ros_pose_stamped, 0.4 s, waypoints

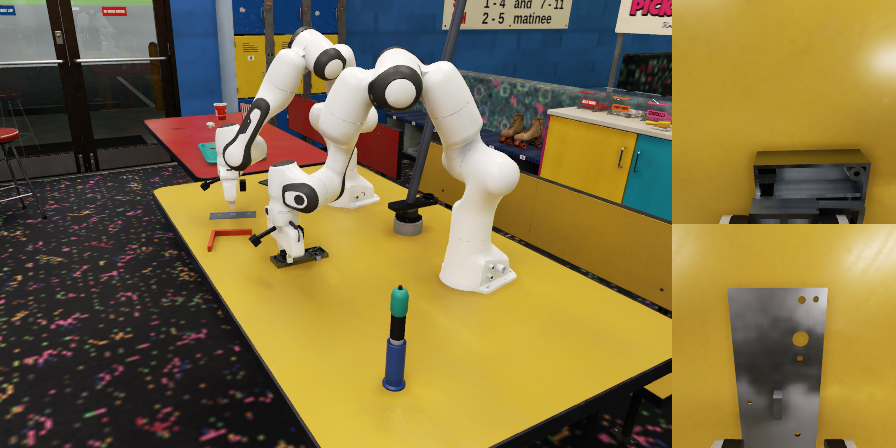R 491 -412 51, 0 0 -100, -35 -94 0, 44. L 477 44 32, -1 0 -100, -3 -100 0, 36. Camera 1016 1326 711, -45 -81 -39, -88 48 1
right_pose: {position: {x: 0.4914, y: -0.4124, z: 0.0509}, orientation: {x: 0.984, y: -0.175, z: 0.000, w: 0.001}}
right_gripper: {position: 0.0439}
left_pose: {position: {x: 0.4770, y: 0.0441, z: 0.0323}, orientation: {x: 1.000, y: -0.013, z: -0.004, w: 0.002}}
left_gripper: {position: 0.0362}

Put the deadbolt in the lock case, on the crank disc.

right_pose: {position: {x: 0.4914, y: -0.4125, z: 0.0509}, orientation: {x: 0.984, y: -0.176, z: 0.000, w: 0.001}}
left_pose: {position: {x: 0.4770, y: 0.0444, z: 0.0293}, orientation: {x: 1.000, y: -0.014, z: -0.006, w: 0.004}}
left_gripper: {position: 0.0264}
